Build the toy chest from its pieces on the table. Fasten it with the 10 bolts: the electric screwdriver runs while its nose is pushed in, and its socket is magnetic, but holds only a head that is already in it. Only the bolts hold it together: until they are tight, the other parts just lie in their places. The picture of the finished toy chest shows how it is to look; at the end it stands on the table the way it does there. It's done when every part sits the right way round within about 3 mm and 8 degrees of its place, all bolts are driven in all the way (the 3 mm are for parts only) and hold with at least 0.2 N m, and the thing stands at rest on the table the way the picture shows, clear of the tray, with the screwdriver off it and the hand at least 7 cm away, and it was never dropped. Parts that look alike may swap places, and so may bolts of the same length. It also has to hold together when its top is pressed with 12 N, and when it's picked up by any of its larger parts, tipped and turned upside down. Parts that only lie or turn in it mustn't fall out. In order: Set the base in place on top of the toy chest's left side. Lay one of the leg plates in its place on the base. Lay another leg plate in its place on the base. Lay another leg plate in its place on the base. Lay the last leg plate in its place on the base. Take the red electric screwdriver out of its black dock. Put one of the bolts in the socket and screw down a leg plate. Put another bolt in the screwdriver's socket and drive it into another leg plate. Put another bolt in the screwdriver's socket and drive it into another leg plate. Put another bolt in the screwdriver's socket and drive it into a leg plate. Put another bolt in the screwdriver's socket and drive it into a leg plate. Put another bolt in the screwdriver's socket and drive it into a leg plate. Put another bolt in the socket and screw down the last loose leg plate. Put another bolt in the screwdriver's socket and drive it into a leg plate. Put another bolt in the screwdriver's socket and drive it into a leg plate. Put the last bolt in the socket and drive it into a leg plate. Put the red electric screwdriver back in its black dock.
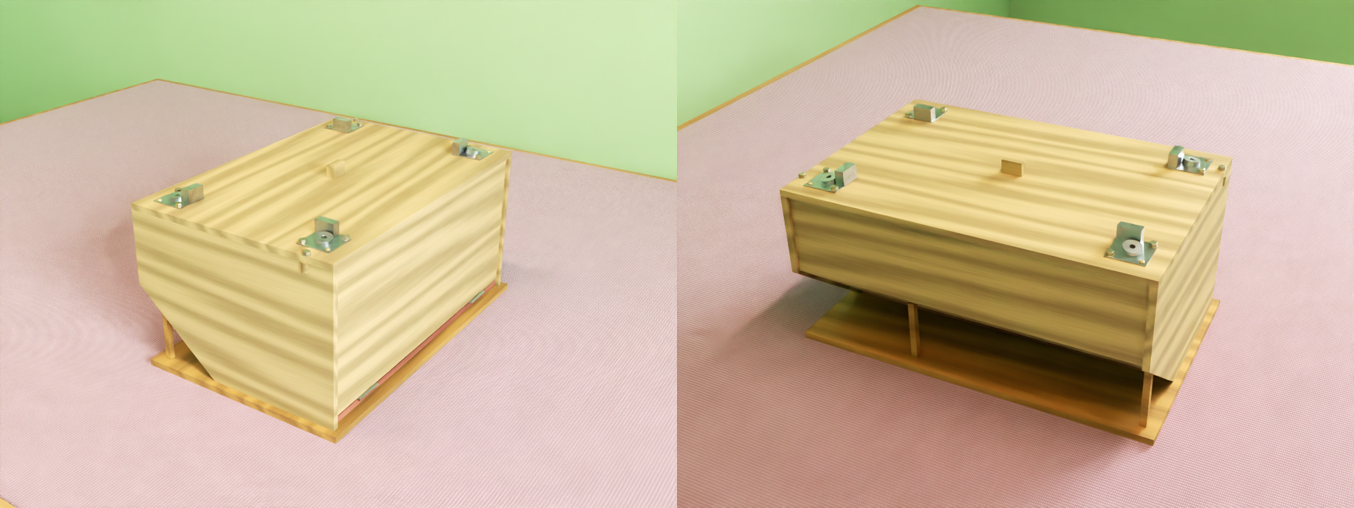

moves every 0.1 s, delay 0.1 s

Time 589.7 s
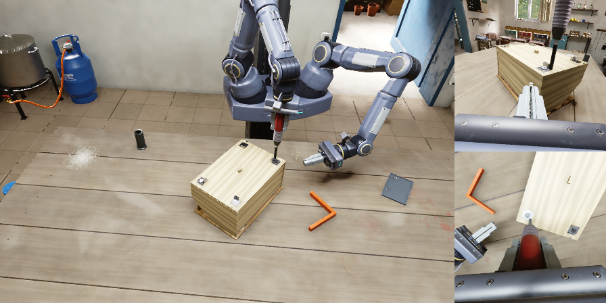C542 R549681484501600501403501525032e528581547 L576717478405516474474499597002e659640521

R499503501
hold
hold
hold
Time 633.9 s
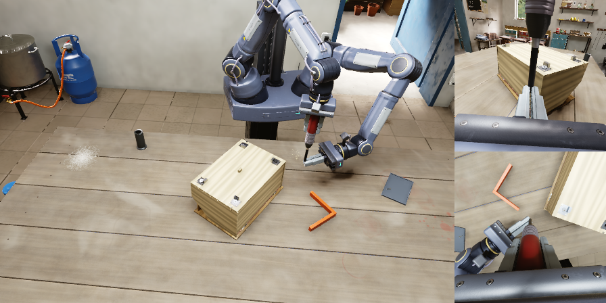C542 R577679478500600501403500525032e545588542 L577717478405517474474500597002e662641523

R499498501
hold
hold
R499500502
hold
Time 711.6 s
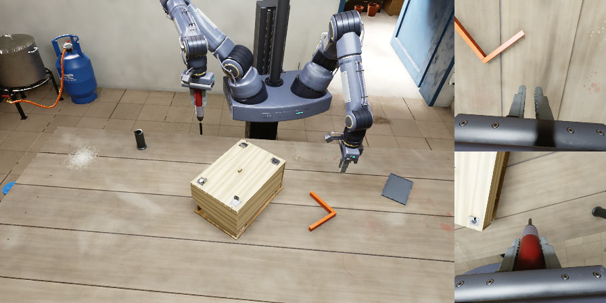C542 R474679518501600500403501525031e451608592 L614724476500600500509500600014e601606526

R449503520e497519526
R450503520
R450504520e498517519
R450503520
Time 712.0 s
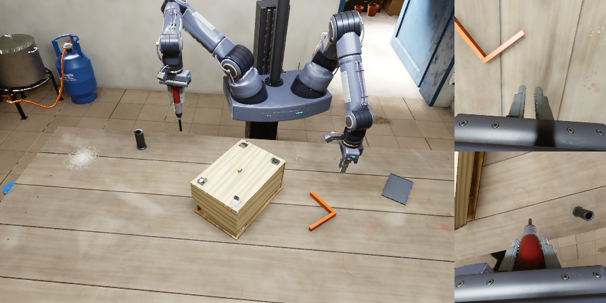C542 R452681526501600500403501525031e450617604 L614724476500600500509500600014e601606526

R450502520
R450502520e498513509
R450502520
R450502519
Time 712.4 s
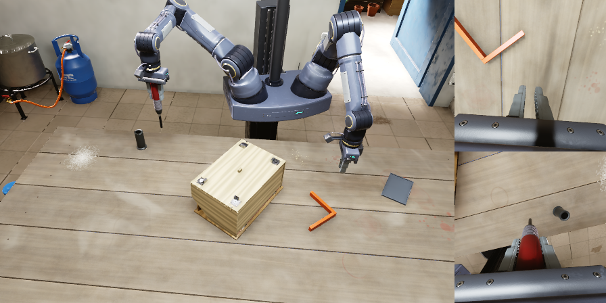C542 R431683534501600500403500525031e449623609 L614724476500600500509500600014e601606526

R451502519e494511500
R453502518
R459503516
R474505510
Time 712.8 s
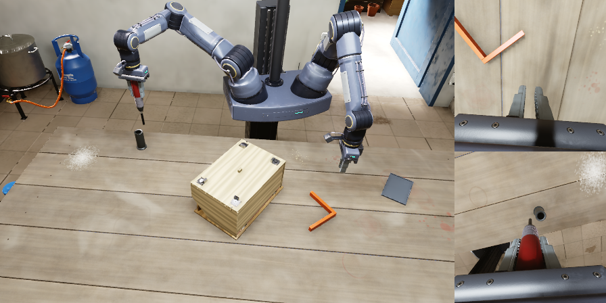C542 R410685541501600500403500525031e447628610 L614724476500600500509500600014e601606526

R489506505
hold
hold
R501498500
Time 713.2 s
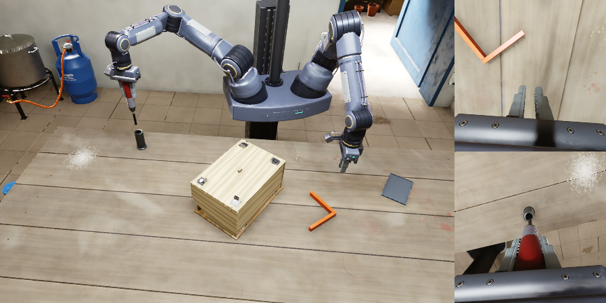C542 R403687544500600501403500525031e445630609 L614724476500600500509500600014e602606526

hold
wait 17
R501499501
R502504502
R503511502
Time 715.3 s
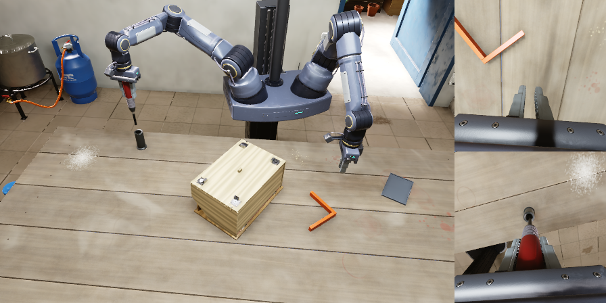C542 R403687544500600501403500525031e445630609 L614724476500600500509500600014e601606526

R503517502
R503521501e496513502
R502524501
R502525501
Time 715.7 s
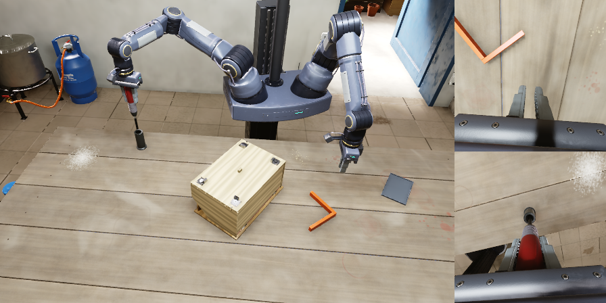C542 R404695544500600501403500525031e444634610 L614724476500600500509500600014e601606526

R501525501
R501525501
R501525501e495516500
R500523501
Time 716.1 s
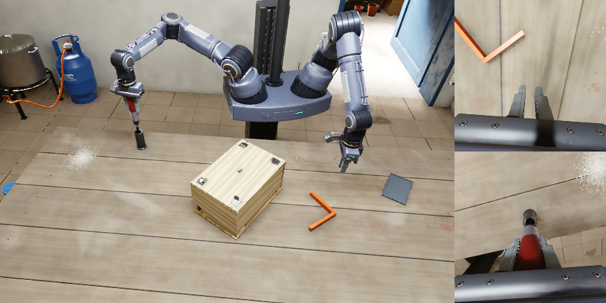C542 R404706544500600501403500525031e443639611 L614724476500600500509500600014e601606526

R501521502
R501515502
R501509501
R501506501
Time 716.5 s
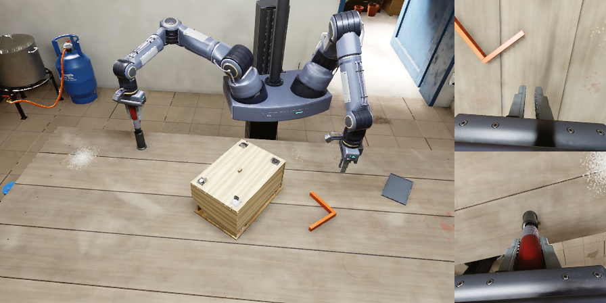C542 R404716544500600501403500525031e442645611 L614724476500600500509500600014e601606526

R501505501
R501504501
hold
hold
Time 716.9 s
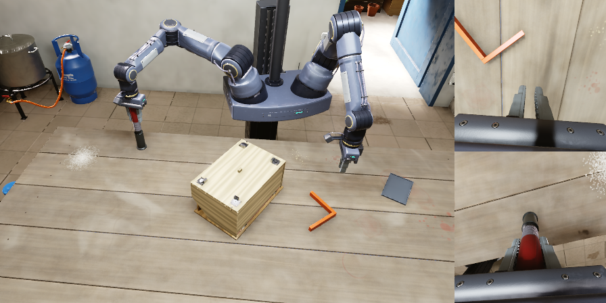C542 R404719544500600500403500525031e441646611 L614724476500600500509500600014e602606526

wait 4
R501501501501500500521
hold
hold
hold
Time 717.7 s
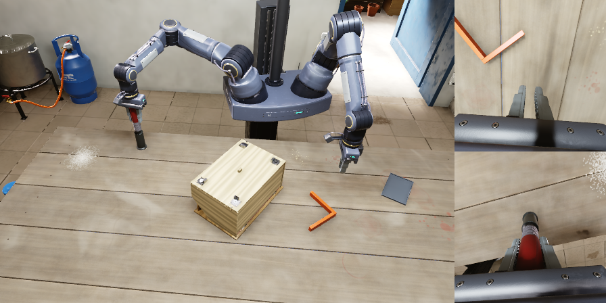C542 R404719544500600501403500525031e441646611 L614724476500600500509500600014e601606526

hold
hold
hold
hold
hold
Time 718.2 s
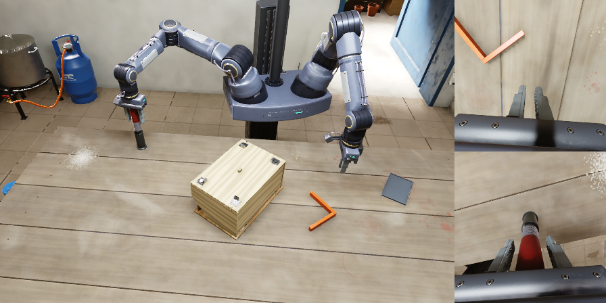C542 R404719544500600501403500525052e441646611 L614724476500600500509500600014e601606526

hold
R500496501
R500491501
R500482501
R500471502e504488501
R501461502
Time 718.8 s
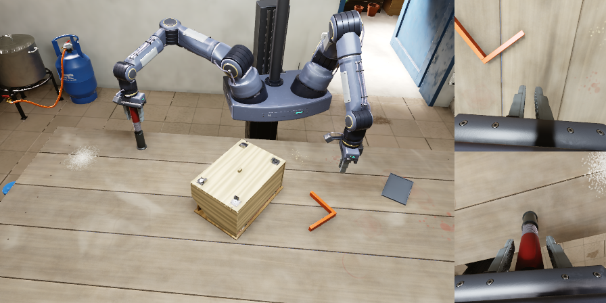C542 R404716544500600501403500525052e441644610 L614724476500600500509500600014e601606526

R501457501
R501455500
R501457500e505481497
R501463501
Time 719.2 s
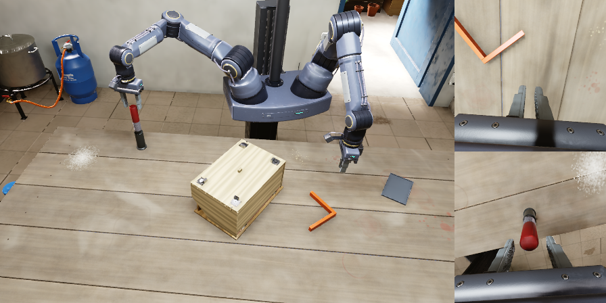C542 R404698544500600501403500525052e444635610 L614724476500600500509500600014e601606526

R501473501
R501483501
R501493501
hold
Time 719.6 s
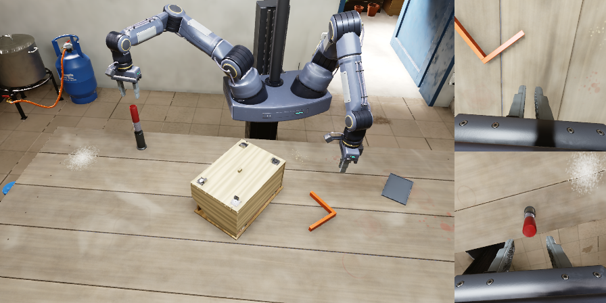C542 R404687544500600501403500525052e445630609 L614724476500600500509500600014e601606526

hold
hold
R501499501
hold
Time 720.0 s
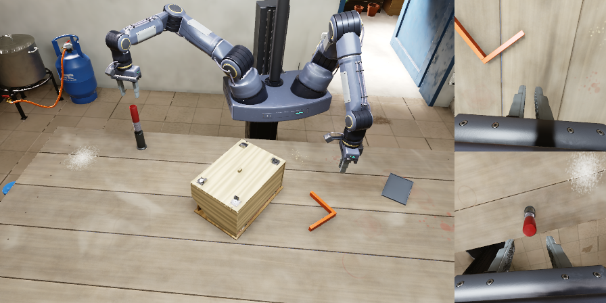C542 R404686544500600501403500525052e446630609 L614724476500600500509500600014e601606526

hold
hold
hold
hold
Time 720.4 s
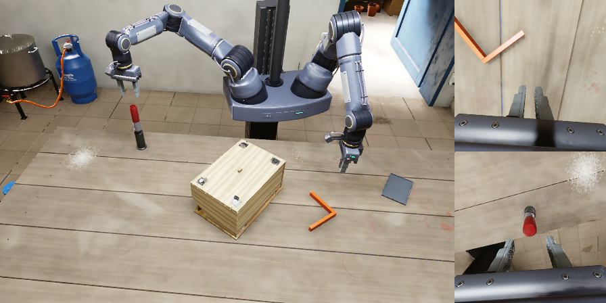C542 R404686544500600501403500525052e446630609 L614724476500600500509500600014e601606526

done
